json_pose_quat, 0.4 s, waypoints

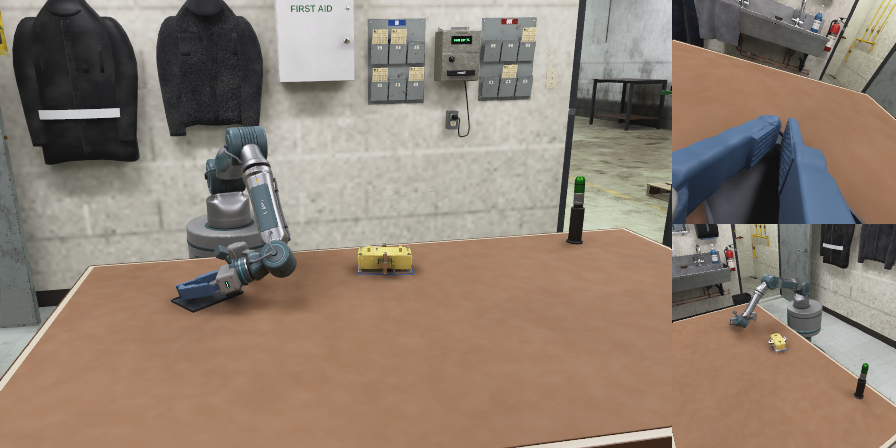R 629 237 27, 39 -87 -29, -91 -41 0, 6. Base. Camera 1638 1038 550, -89 -35 -28, -36 93 -2
{"arm": {"position": [0.629, 0.237, 0.027], "rotation": [0.324, 0.675, -0.437, 0.498], "gripper": 0.006}, "base": [0.000, 0.000, 0.000]}

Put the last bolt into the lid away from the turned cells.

{"arm": {"position": [0.629, 0.237, 0.048], "rotation": [0.324, 0.675, -0.438, 0.498], "gripper": 0.000}}
